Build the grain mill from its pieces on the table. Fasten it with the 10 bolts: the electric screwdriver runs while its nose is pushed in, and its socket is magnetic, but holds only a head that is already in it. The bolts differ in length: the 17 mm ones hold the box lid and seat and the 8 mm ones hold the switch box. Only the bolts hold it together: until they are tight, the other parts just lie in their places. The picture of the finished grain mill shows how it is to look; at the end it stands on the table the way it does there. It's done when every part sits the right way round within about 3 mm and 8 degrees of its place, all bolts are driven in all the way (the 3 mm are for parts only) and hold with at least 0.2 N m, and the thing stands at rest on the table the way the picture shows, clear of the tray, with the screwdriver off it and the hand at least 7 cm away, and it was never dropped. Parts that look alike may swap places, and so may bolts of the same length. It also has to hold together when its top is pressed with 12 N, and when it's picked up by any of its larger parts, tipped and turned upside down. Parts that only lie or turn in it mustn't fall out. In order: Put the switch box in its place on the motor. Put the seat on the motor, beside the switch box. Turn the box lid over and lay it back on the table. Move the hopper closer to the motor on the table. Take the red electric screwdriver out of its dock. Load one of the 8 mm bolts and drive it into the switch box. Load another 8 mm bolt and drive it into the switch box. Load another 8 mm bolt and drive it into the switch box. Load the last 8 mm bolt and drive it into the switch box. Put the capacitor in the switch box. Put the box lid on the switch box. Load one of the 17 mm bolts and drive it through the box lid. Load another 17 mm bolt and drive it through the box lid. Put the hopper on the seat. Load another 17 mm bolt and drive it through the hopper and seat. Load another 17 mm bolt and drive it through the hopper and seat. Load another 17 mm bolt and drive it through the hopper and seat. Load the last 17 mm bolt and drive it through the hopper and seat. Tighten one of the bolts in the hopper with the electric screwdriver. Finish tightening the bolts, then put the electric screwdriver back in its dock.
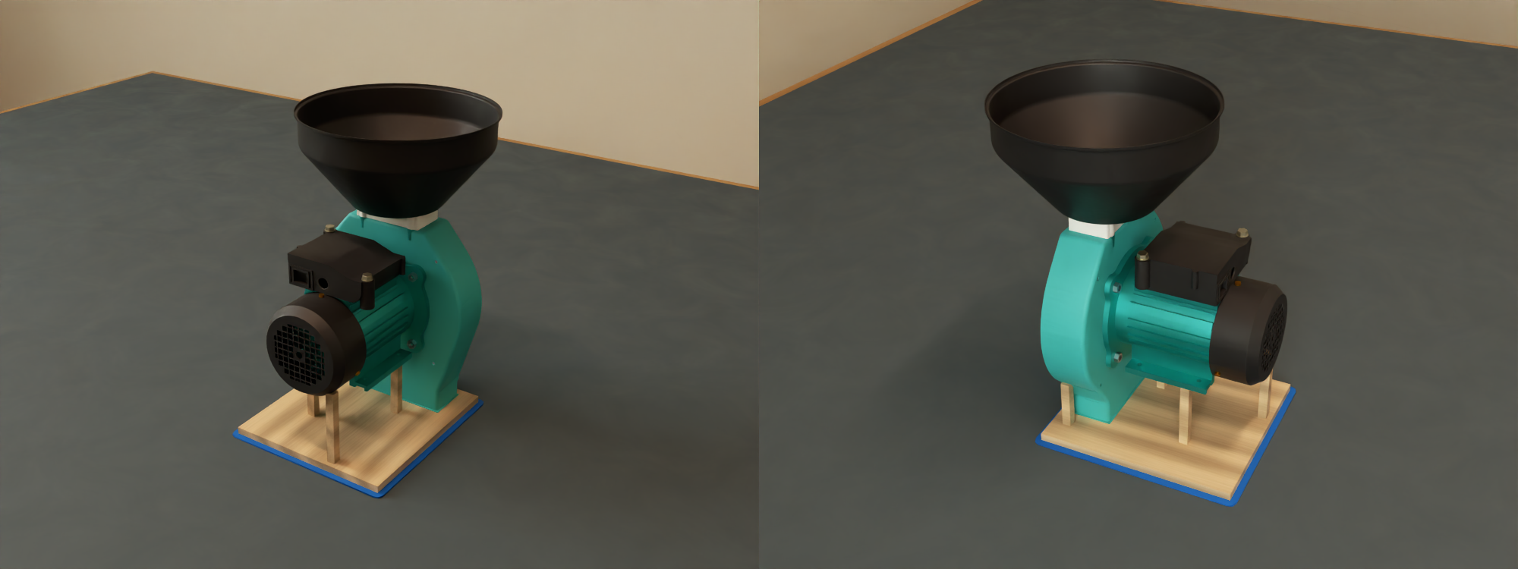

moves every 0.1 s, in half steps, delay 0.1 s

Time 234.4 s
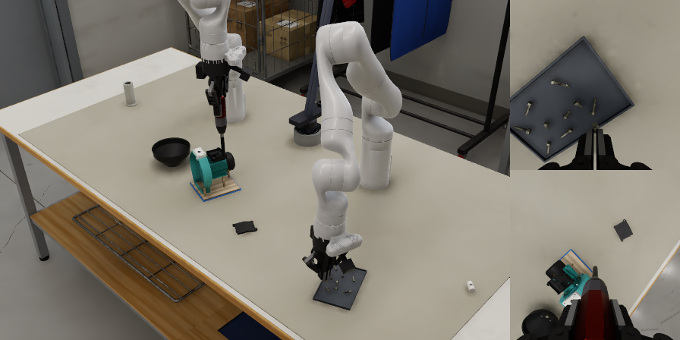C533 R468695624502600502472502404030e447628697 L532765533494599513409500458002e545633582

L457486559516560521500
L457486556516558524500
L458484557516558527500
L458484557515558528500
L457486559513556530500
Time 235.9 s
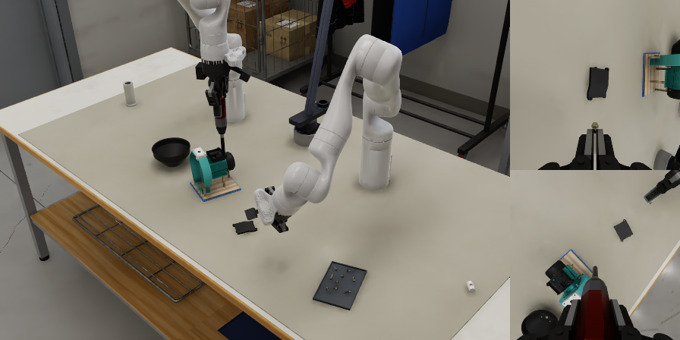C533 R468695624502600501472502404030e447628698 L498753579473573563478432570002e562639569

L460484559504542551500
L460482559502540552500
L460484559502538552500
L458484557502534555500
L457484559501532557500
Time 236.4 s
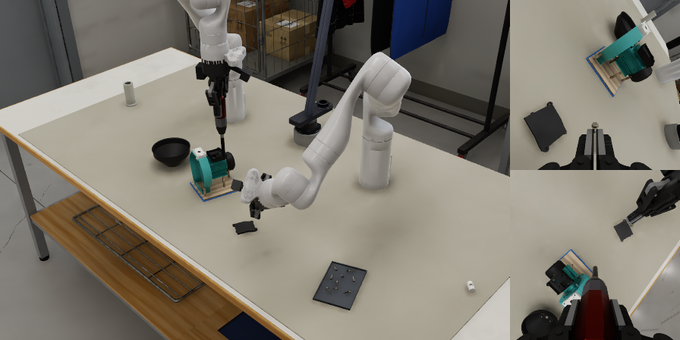C533 R468695624502600501472502404030e447628698 L485748597468556576541436565002e567650560

L458482557499530558500
L458482560499530558500
L461484557499526558500
L465486556499524558500
L465486550499520555500
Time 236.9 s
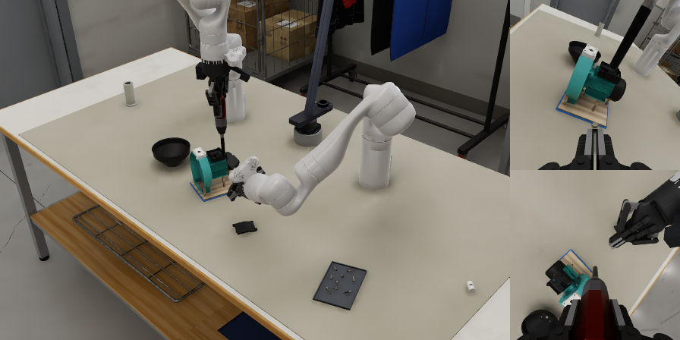C533 R468695624502600501472502404030e447628698 L476744610464541584579466551002e569663553

L468486544499516550500
L472488534498510540500
L479490527499508530500
L487494516499504518500
hold
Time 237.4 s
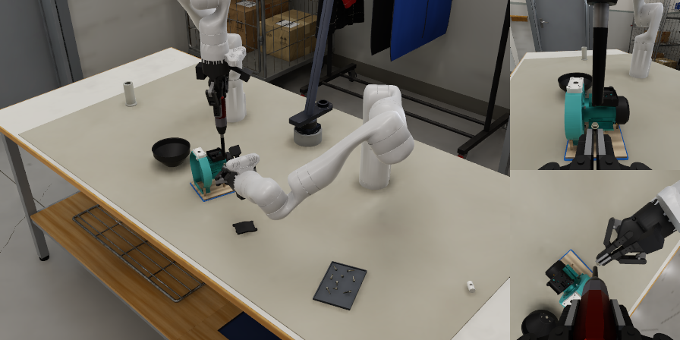C533 R468695624502600501472502404030e447628697 L469740620461528588591500540002e568679547

hold
hold
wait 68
L500498500
L500496500
L501492501
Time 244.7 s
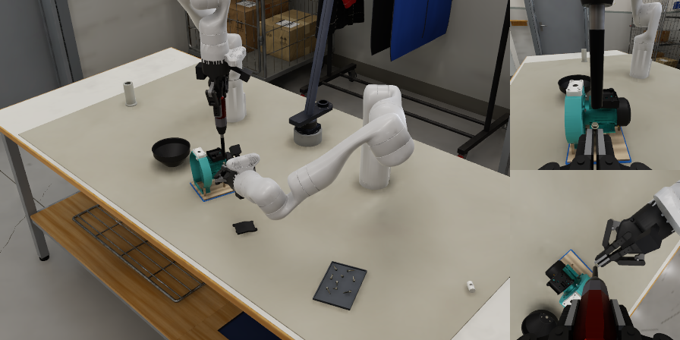C533 R468695624502600502472502404030e447628697 L469740620461528588591500541002e569679547

L500488503
L500486503
L500484503
R500498500499502501500 L500484503
L500486500
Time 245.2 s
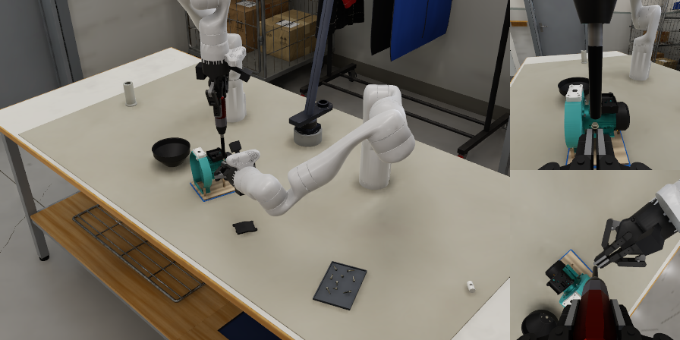C533 R468695624502600501472502404030e447628698 L469737621461528588591500541002e570676548

R500498500500506500500 L500490500
R499498501500510500500 L500494500
R500498500500518500500
R500500500500524500500
R500500500500530500500 L500498500
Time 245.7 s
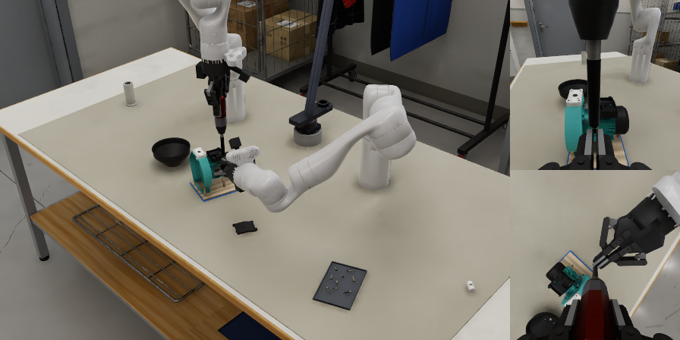C533 R468695624502600501465501406030e447628698 L469735621461528588591500541002e570675548

R500500500500534500500
R500500500500536500500
R500500500500536500500
R500500500500536500500
R500500500500536500500
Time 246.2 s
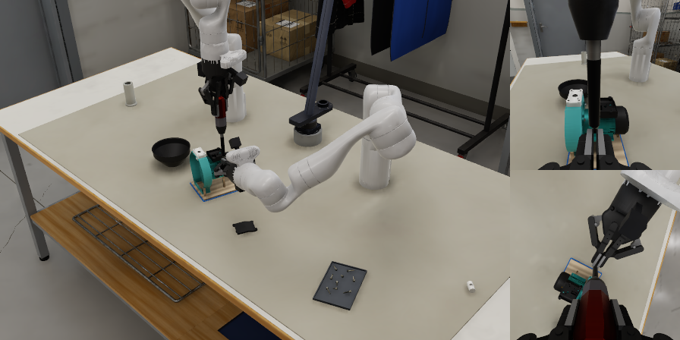C533 R468695624502600501436502423030e449627698 L469735621461528588591500541002e570675548

R500500500500536500500
R500500500500536500500
R501500501499536501500
R500502500500536500500
R500500500500536500500
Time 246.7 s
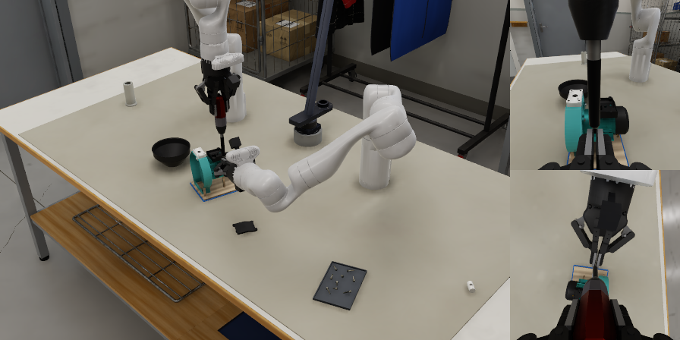C533 R468694624502600500414502449030e451626699 L469735621461528588591500541002e570675548

R499500499500536500500 L500498500
R499500501500536500500
R500500500500534500500
R500500500500530503500
R500500500500522503500 L500496500
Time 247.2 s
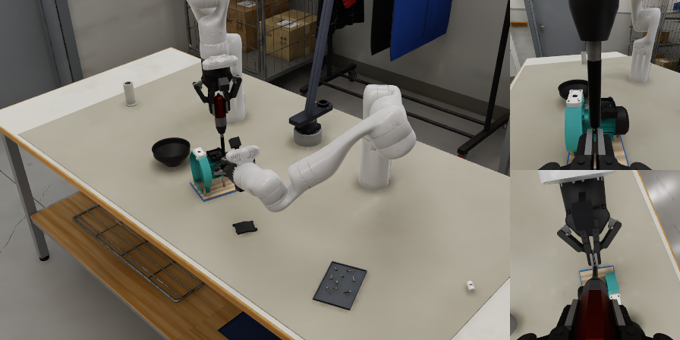C533 R468695624503600499403502476030e452625700 L469735621461528588591500541002e570675548

R500502500500514500500
R499502501500506500500 L500496500
R500502500500498500500 L500496500
R500502500500494500500
R500502500500494500500
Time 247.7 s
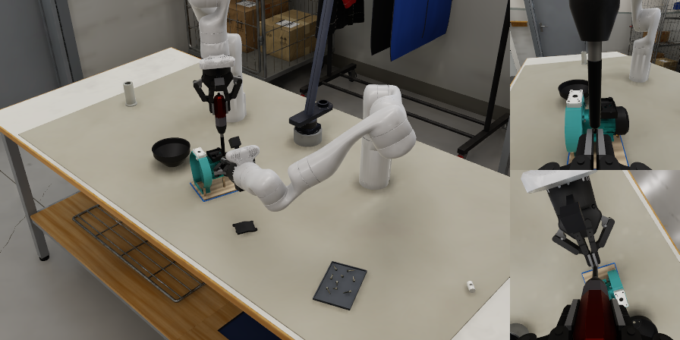C533 R468694624502600499401502486030e453625700 L469734621461528588591500541002e570674548

hold
hold
R500504500500498500500
hold
hold
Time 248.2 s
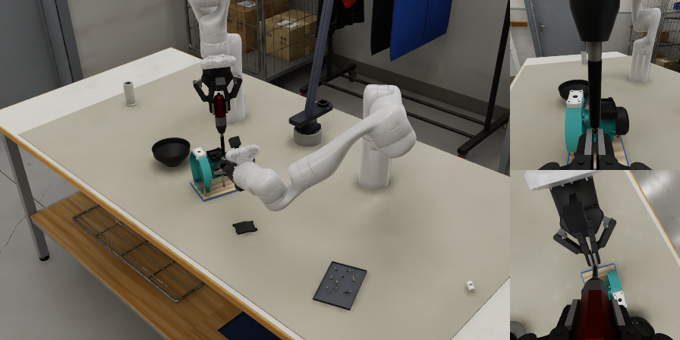C533 R468694624502600499401502483030e452625700 L469734621461528588591500541002e570674549

hold
Re541488506 Le522552483
hold
hold
hold
hold
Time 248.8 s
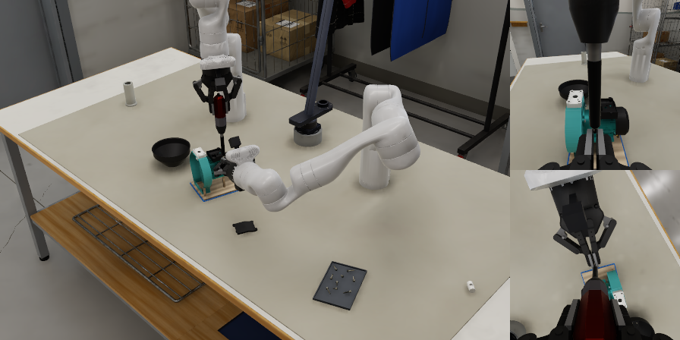C533 R468694624502600499401502483030e457623701 L469734621461528588591500541002e573680546

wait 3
L500498500
L500500500
R500502500 L500504500
L500510500
L501518499
L501524499
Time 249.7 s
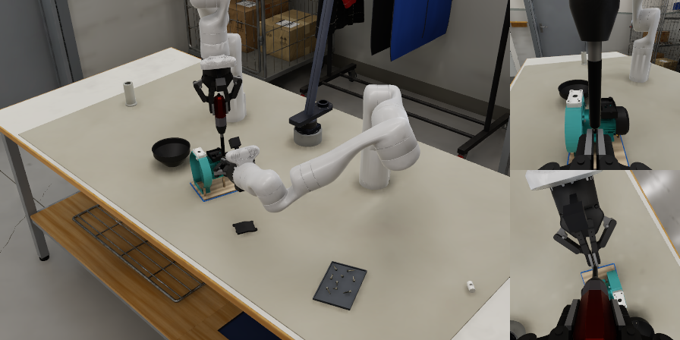C533 R468695624502600499401502483030e458623701 L469735621461528588591500541002e573681546

L501524499
L500522500
L500518500
hold
hold
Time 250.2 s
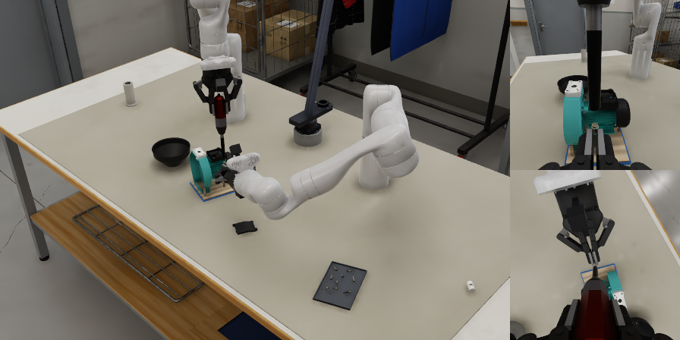C533 R468695624502600499401502483030e457623701 L469740621461528588591500541002e572685545

hold
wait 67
L500498500
L500496500
L500492500
L500488500
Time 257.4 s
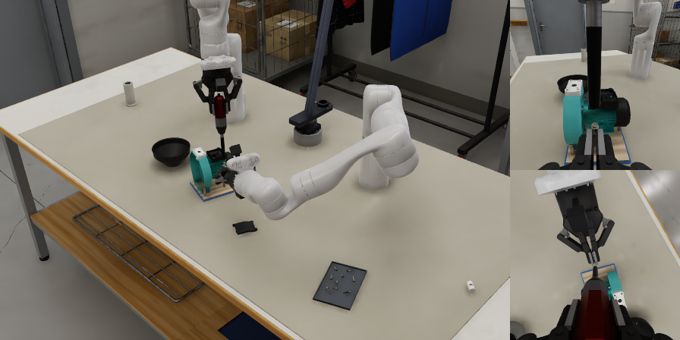C533 R468695624502600499401502483030e457623701 L469740621461528588591500541002e572685545

L500482500
L499480499
L499482499
R500498500500498500500 L500484500
R500498500500494500500 L500488500
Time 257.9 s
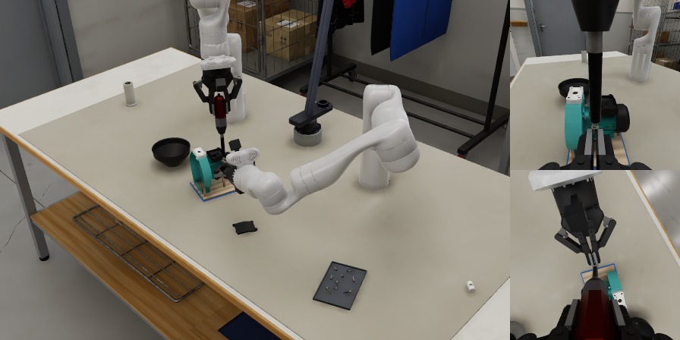C533 R468695624502600499402502482030e457623701 L469736621461528588591500541002e573682546

R500498500500490500500
R500500500500484500500 L500498500
R500500500501476501500
R500500500501470501500
R500500500500466500500 L500498500
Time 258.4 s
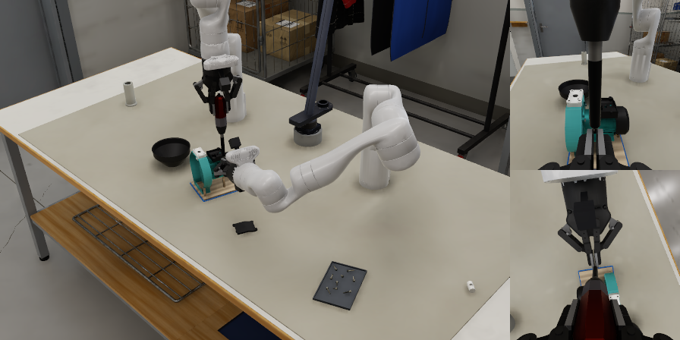C533 R468695624502600499405501468030e457623701 L469735621461528588591500541002e573681546

R499500501500464500500
R499500501500464500500
R500500500500464500500
R500500500500464500500
R499500499500464500500
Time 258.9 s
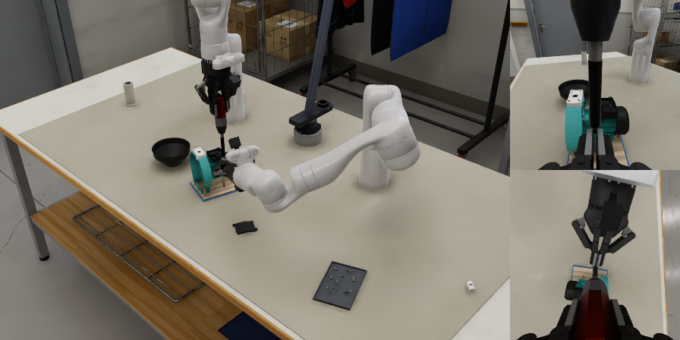C533 R468695624502600500420501439030e456624701 L469735621461528588591500541002e573681546

R500500500500464500500
R500500500500464500500
R500500500500464500500
R500500500500464500500
R500500500500464500500
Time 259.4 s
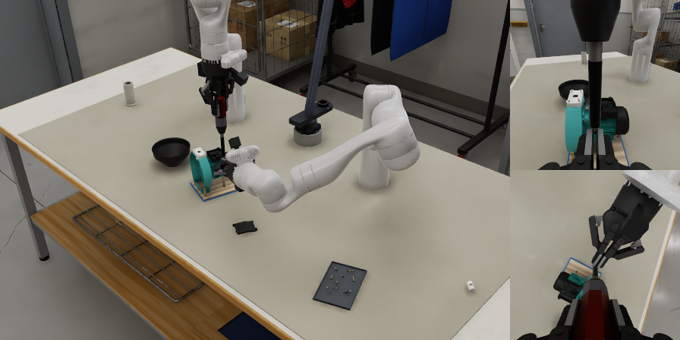C533 R468695624502600501444501417030e454624700 L469735621461528588591500541002e573681546

R500500500500464500500
R500500500500466500500
R500498500500470500500 L500500500
R500498500500476500500 L500498500
R500498500500486500500
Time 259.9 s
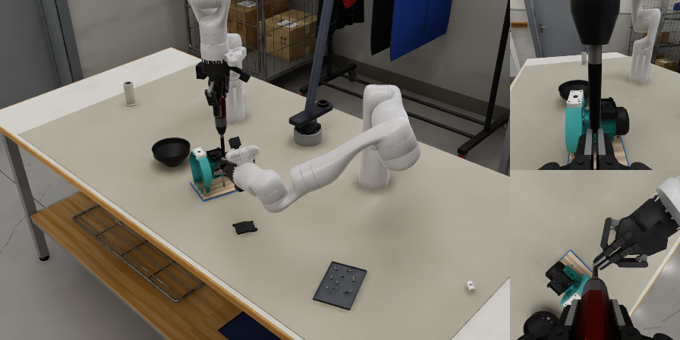C533 R468695624502600501472501404030e452625700 L469734621461528588591500541002e573681546

L500496500
R500498500500502500500
R500498500500504500500
R500500500500506500500
hold
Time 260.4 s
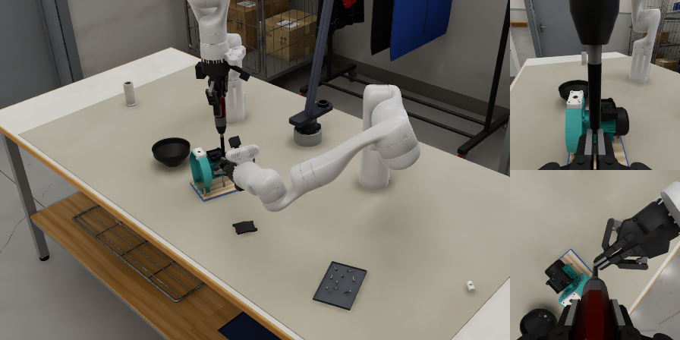C533 R468695624502600501474502404030e452625700 L469734621461528588591500541002e573680546

hold
hold
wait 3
Re520494503 Le511536491
hold
R501500499
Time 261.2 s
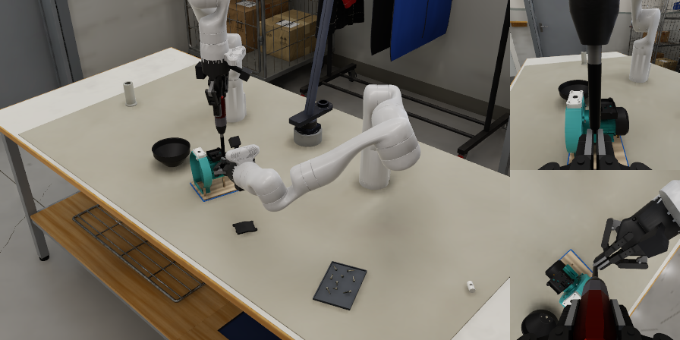C533 R468695624502600501472502404030e453624700 L469734621461528588591500541002e574683546

hold
hold
hold
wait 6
L500498500501500501507
hold
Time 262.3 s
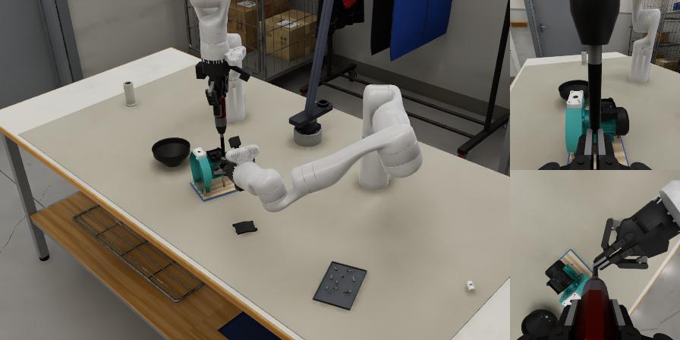C533 R468695624502600501472502404030e455624700 L469734621461528588591500541002e575685545

L500500500500500500514
L500502500500500500506
L500502500500500500491
hold
L500500500
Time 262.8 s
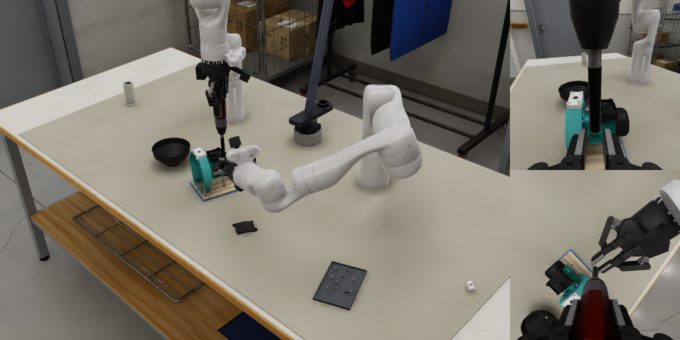C533 R468695624502600501472502404030e455624700 L469734621461527588591500541010e575685545

hold
L501500499
L504498493
L508498483500500497500
R501494501 L514496472500500494500
R500488503 L521496464501498487500
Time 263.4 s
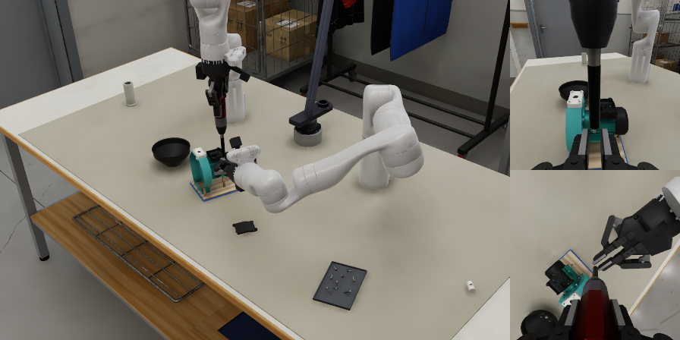C533 R468695624502600501472502404030e455624700 L470734619461528588591499541011e576684545

R497486511 L528498457500494477500
R493486521 L535504453500490466500
R486488537 L542510451499484455500
R482490553 L546516453499480446500
R475502565 L549518453499478443500
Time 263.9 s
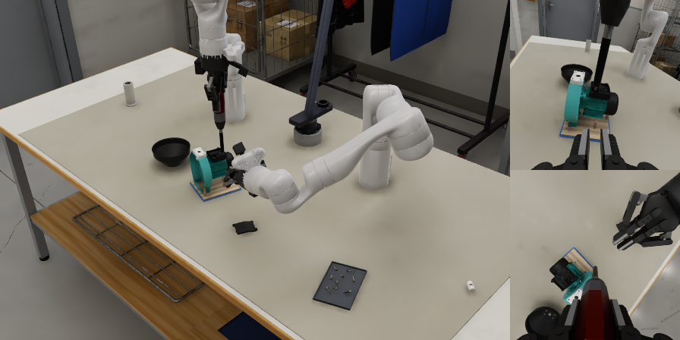C533 R467692628502600501473502404030e454621705 L477735609462537585585478548011e580673548

R476512571 L549520453498474442503
R475522565 L549520453498472442503
R481528554 L547520454498470442503
R486534540 L549522453496466443497
R493532524 L550520454494464446500
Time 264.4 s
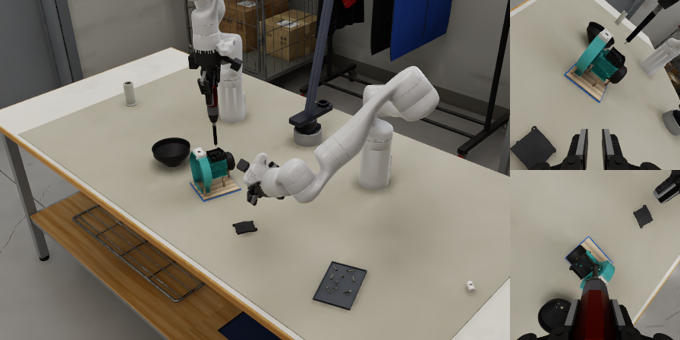C533 R461697644502600501472501404030e450611722 L490740596467556576550442565014e581653557

R497528511 L552520453494462446500
R500522503 L550520454494460449500
L550520454492458451500
R500502500 L552520453492456453500
L549518450491454455500
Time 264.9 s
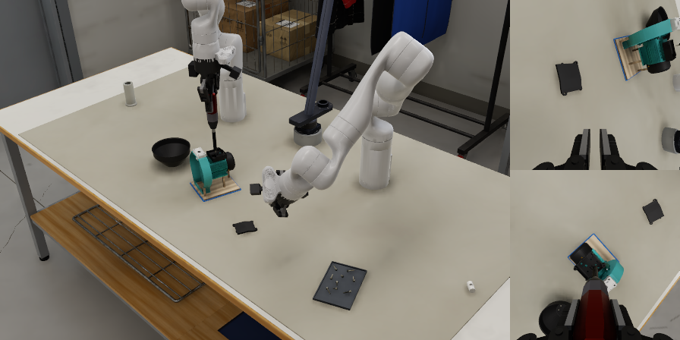C533 R460704647502600501472502404030e449610724 L503746583473574562493434575010e578637568

L549518450489452456500
L547516454490452459500
L552520450488450461503
L550520451487448462503
L547522451485446466503
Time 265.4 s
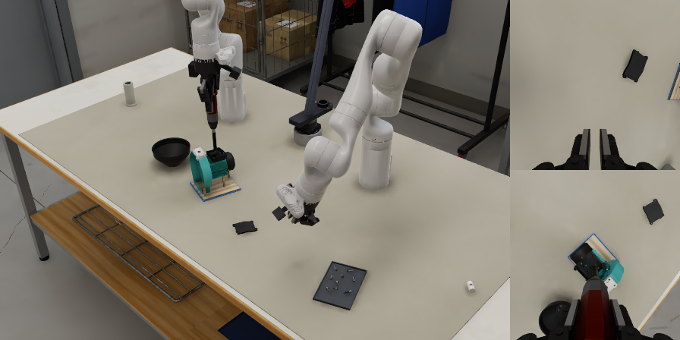C533 R460704647502600501472502404030e449610724 L517751570480587545439453564010e573627578

L549520450484446468503
L552520450484444471496
L550518451483444472500
L550520451481442473500
L547518451480442478500
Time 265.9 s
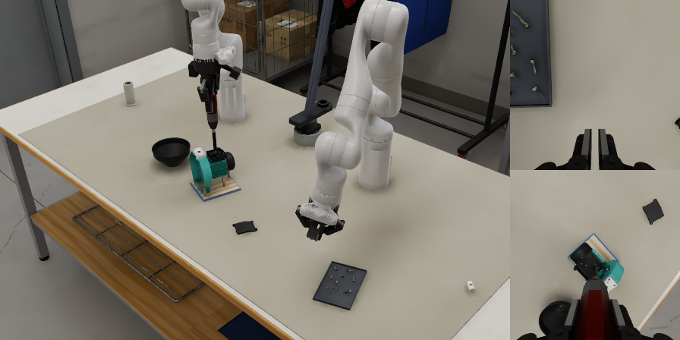C533 R460704647502600501472502404030e449610724 L531757557489596525406482528007e567622585

L549516450480444480500
L543514456481450485500
L536512466484458487500
L529508473486466492500
L520506480489476495500
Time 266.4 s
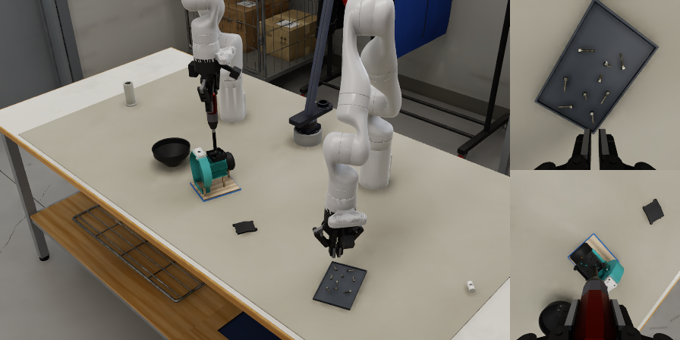C533 R460704647502600501472502404030e449610724 L543761545497600506402498482007e561620590

L510502490493488496500
hold
hold
hold
L500502500
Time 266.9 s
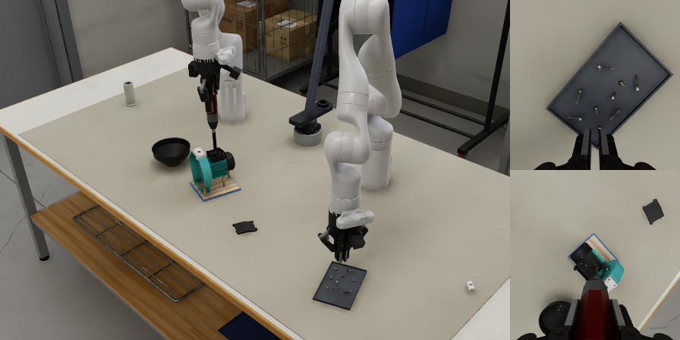C533 R460704647502600501472502404030e449610724 L546761543499600501404499471007e558620592

hold
hold
hold
hold
hold
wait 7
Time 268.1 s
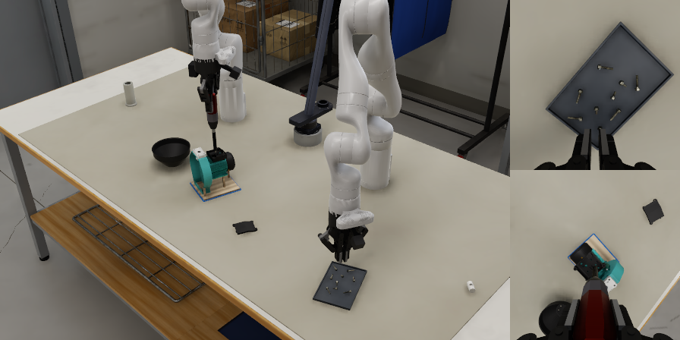C533 R460704647502600501472502404030e449610724 L546761543499600501404499471007e558620591

hold
hold
hold
hold
hold
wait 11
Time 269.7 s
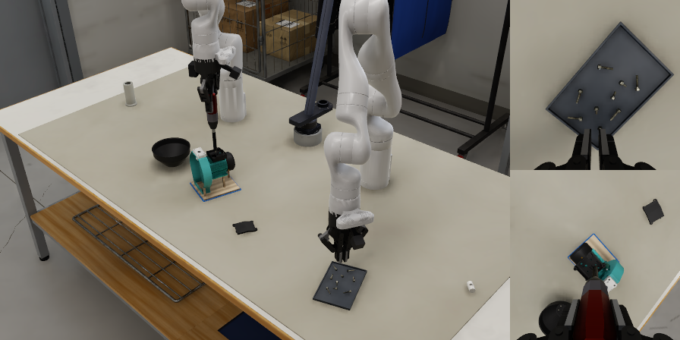C533 R460704647502600501472502404030e449610724 L546761543499600501404499471007e558620591

hold
hold
hold
hold
hold
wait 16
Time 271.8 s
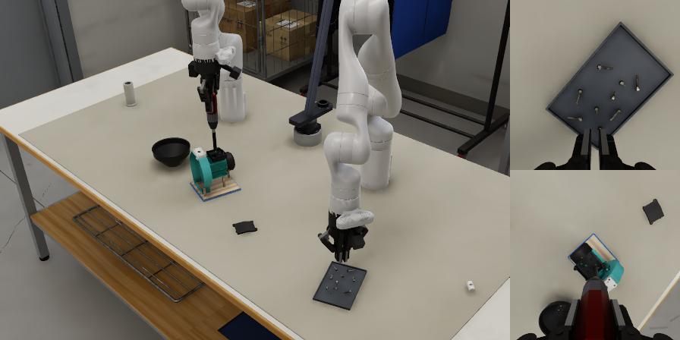C533 R460704647502600501472502404030e449610724 L546761543499600501404499471007e558620591

hold
hold
hold
hold
hold
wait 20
